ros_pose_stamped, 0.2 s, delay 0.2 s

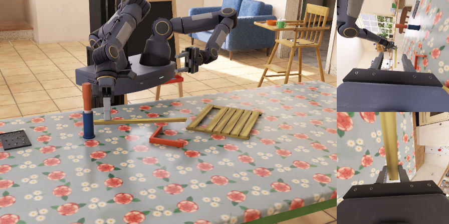R 564 -637 941, 48 -43 -77, 57 -51 64, 31. L 395 -80 989, -1 -100 0, 0 0 -100, 52. Base. Camera 1514 -1470 1446, -60 72 -36, 76 65 2
right_pose: {position: {x: 0.5639, y: -0.6375, z: 0.9413}, orientation: {x: 0.857, y: 0.386, z: 0.140, w: 0.312}}
right_gripper: {position: 0.0305}
left_pose: {position: {x: 0.3949, y: -0.0801, z: 0.9893}, orientation: {x: -0.004, y: -0.707, z: 0.707, w: 0.003}}
left_gripper: {position: 0.0519}
base: {forward: 0.0000, left: 0.0000, turn_left: 0.000}

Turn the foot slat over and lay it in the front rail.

right_pose: {position: {x: 0.6181, y: -0.5510, z: 0.9636}, orientation: {x: 0.693, y: 0.575, z: 0.277, w: 0.335}}
right_gripper: {position: 0.0210}
left_pose: {position: {x: 0.4013, y: -0.1318, z: 0.9804}, orientation: {x: -0.001, y: -0.708, z: 0.706, w: 0.002}}
